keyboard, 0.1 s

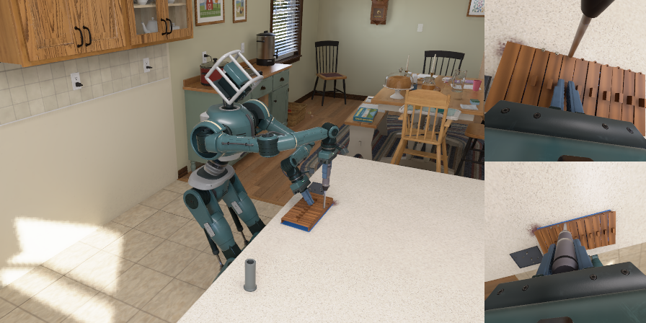R 379 775 1690, 1 100 0, -54 0 -84, 33. L 322 938 1725, 50 81 -31, -53 0 -85, 7. Base. Camera 985, 0 39 92, 100 0 0

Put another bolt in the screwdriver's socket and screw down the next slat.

R> x32 L> x7
